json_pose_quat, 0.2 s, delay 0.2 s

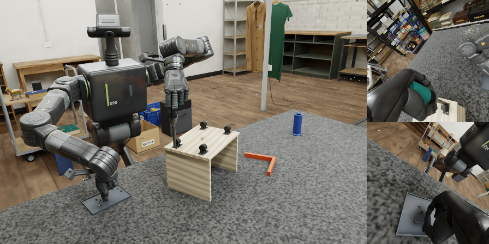R 487 -261 13, 0 0 -100, -97 24 0, 0, tips 18 39 106, 19 52 108, 7 45 66, -10 41 59, -22 41 54. L 583 -25 300, -2 -2 -100, -86 50 1, 28, tips 16 -20 124, 24 -62 125, 7 -65 125, -10 -44 56, -22 -42 51. Base. Camera 1336 -492 600, -77 53 -35, 57 82 -4
{"right": {"position": [0.487, -0.261, 0.013], "rotation": [0.000, 0.616, -0.788, -0.002], "gripper": 0.000, "thumb": [0.018, 0.039, 0.106], "index": [0.019, 0.052, 0.108], "middle": [0.007, 0.045, 0.066], "ring": [-0.010, 0.041, 0.059], "little": [-0.022, 0.041, 0.054]}, "left": {"position": [0.583, -0.025, 0.300], "rotation": [0.012, 0.499, -0.867, 0.002], "gripper": 0.028, "thumb": [0.016, -0.020, 0.124], "index": [0.024, -0.062, 0.125], "middle": [0.007, -0.065, 0.125], "ring": [-0.010, -0.044, 0.056], "little": [-0.022, -0.042, 0.051]}, "base": [0.000, 0.000, 0.000]}

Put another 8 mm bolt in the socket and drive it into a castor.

{"right": {"position": [0.488, -0.261, 0.012], "thumb": [0.018, 0.042, 0.105], "index": [0.020, 0.048, 0.106], "ring": [-0.011, 0.042, 0.059], "little": [-0.021, 0.040, 0.054]}, "left": {"position": [0.584, -0.024, 0.295], "rotation": [0.010, 0.498, -0.867, -0.004], "gripper": 0.013, "thumb": [0.007, -0.049, 0.115], "index": [0.022, -0.052, 0.122], "middle": [0.006, -0.053, 0.120], "ring": [-0.010, -0.043, 0.056], "little": [-0.022, -0.041, 0.051]}}
